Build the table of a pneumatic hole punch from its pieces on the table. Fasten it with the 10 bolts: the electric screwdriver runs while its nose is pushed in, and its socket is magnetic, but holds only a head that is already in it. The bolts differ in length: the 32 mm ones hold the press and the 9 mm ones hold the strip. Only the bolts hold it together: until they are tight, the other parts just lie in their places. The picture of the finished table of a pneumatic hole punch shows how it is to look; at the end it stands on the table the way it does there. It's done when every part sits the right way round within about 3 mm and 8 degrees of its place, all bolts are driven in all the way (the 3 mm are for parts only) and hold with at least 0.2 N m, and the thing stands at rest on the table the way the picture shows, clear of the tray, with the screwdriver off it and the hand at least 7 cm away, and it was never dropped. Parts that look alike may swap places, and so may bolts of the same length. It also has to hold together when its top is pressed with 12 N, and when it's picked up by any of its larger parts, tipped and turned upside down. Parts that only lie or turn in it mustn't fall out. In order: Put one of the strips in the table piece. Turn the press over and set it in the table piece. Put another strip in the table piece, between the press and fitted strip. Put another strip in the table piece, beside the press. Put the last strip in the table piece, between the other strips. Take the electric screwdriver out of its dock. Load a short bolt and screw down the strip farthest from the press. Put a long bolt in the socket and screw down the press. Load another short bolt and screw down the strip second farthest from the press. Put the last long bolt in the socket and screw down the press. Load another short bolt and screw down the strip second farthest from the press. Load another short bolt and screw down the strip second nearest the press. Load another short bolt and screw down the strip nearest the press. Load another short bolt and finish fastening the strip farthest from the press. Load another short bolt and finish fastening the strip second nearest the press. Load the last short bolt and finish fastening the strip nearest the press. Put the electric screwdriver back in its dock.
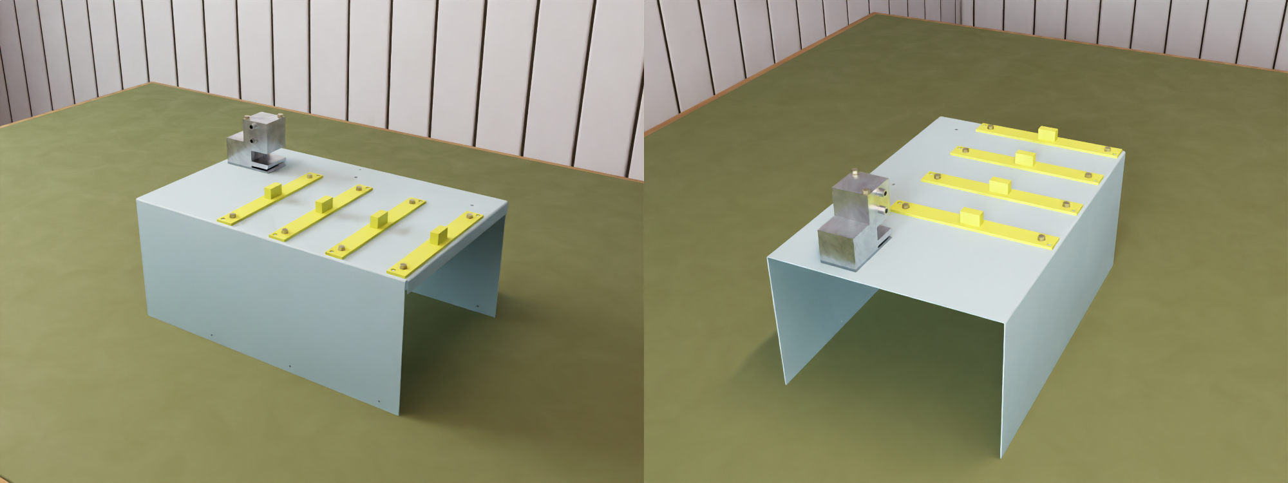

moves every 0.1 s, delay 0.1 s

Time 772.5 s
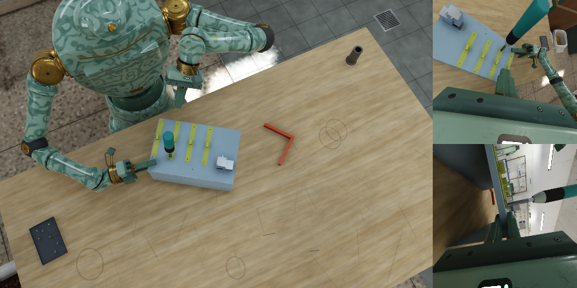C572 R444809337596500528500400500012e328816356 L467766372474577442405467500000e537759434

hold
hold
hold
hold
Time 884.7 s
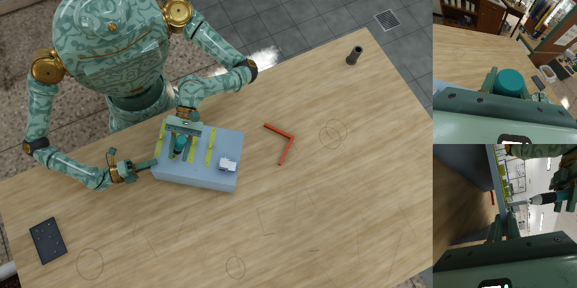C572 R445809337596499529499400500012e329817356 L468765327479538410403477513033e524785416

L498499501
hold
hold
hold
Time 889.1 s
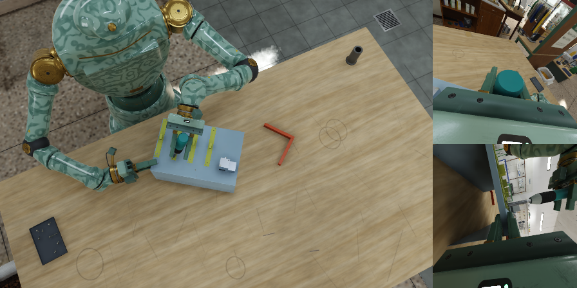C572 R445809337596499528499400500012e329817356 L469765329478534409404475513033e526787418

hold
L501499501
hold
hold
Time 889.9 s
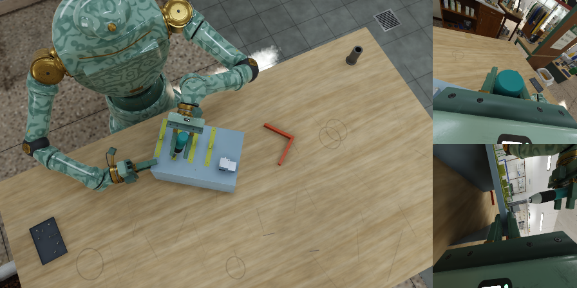C572 R445809337596499529499400500012e329817356 L469764329479533408404476513033e526787419

hold
hold
hold
L501499503499500501500
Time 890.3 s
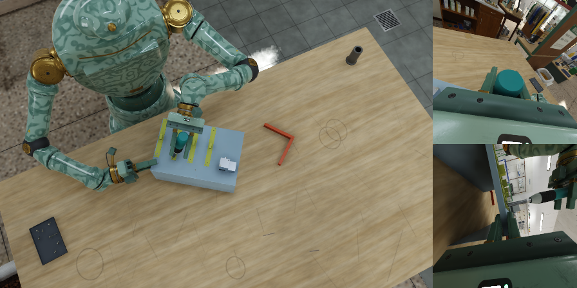C572 R445809337596499529499400500012e329817356 L469764329479533408404475513033e526787419

L500498504497500500500
L500498505497500501500
L500497506496499500500
L500498505
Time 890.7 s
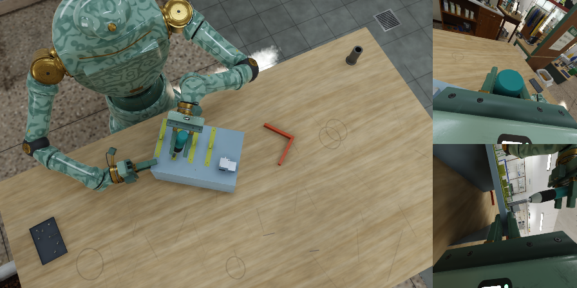C572 R445809337596499529499400500012e329817356 L468764330480529407404477514033e526789420

hold
hold
hold
hold
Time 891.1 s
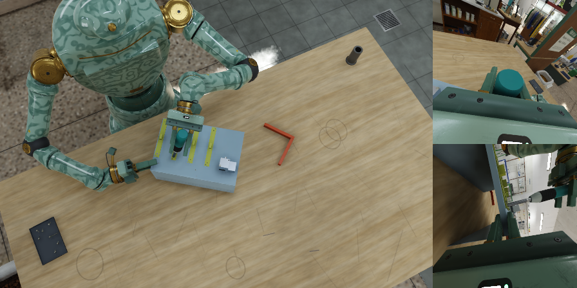C572 R445809337596499529499400500012e329817356 L468764331480529406404477513033e526789420

hold
hold
hold
hold
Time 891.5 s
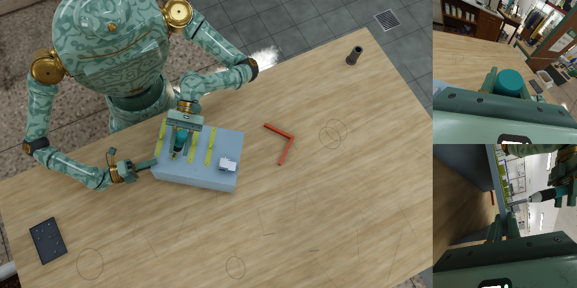C572 R445809337596499529499400500012e329817356 L468764331480529406404477513033e526789420

hold
hold
hold
L500499502499500500500
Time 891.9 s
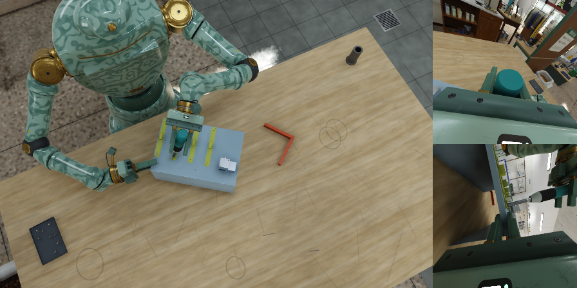C572 R445809337596499529499400500012e329817356 L468764331480528406404477513033e526789420

L499498503498500499500
L498497504497500498500
L498497505497500498500
L498497506
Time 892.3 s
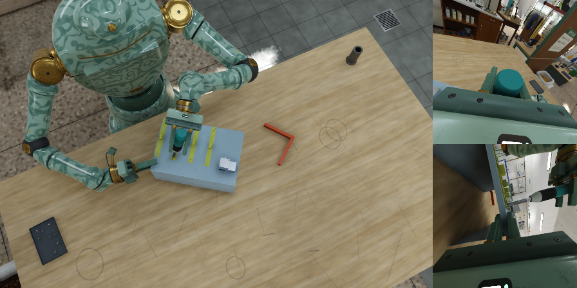C572 R445809337596499529499400500012e329817356 L468763332480526405403479514033e526790420

L498498505498500499500
L499498503499500499500
hold
hold
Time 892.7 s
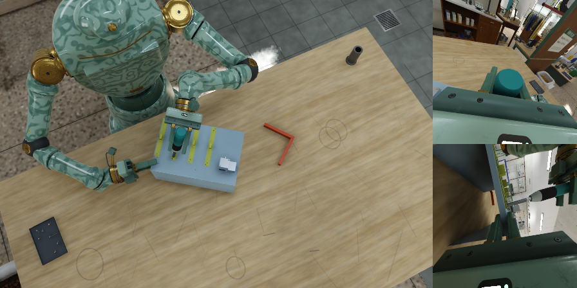C572 R445809337596499529499400500012e329817356 L467763332481525405403480514033e526790420

hold
hold
hold
hold
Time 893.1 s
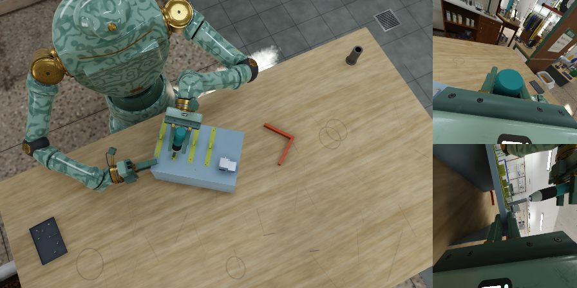C572 R445809337596499529499400500012e329817356 L467763332481525405403480514033e526790420

hold
hold
hold
hold
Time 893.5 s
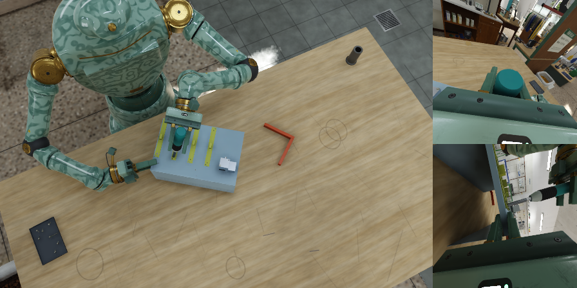C572 R445809337596499529499400500012e329817356 L467763332481525405403480514033e526790421

L499499504499500499500
L498499505498500499500
L497499506497500498500
L496499506
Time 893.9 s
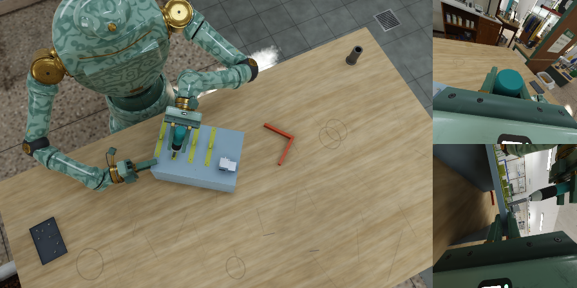C572 R445809337596499529499400500012e329817356 L467763333481523405403482515033e526791421

L497499505498499498500
hold
hold
hold
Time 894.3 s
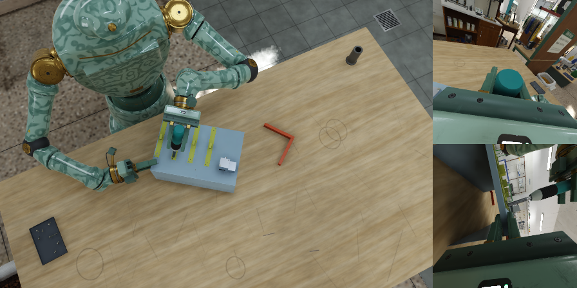C572 R445809337596499529499400500012e329817356 L466762334482522404403483514033e526791421

L499500503500500499500
hold
hold
L499500502
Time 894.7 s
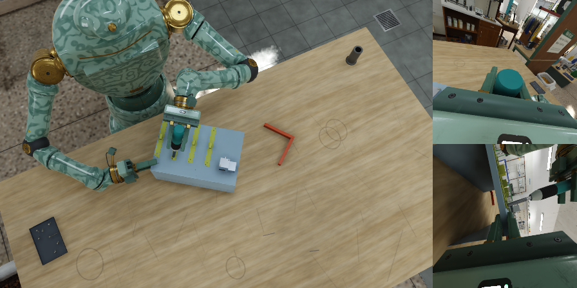C572 R445809337596499529499400500012e329817356 L466762334482522404402483514033e526791421

hold
hold
hold
hold
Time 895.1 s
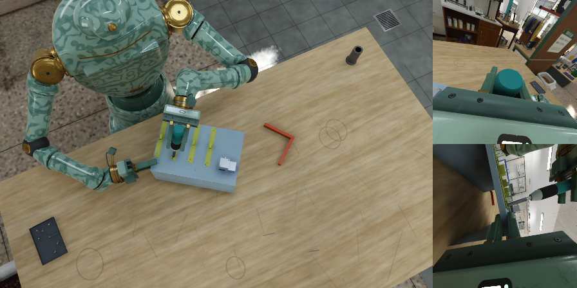C572 R445809337596499529499400500012e329817356 L466762334482522404402483514033e526791421

L498499503499500499500
L497499504499500498500
L496498504499500497500
L495498504499500497500
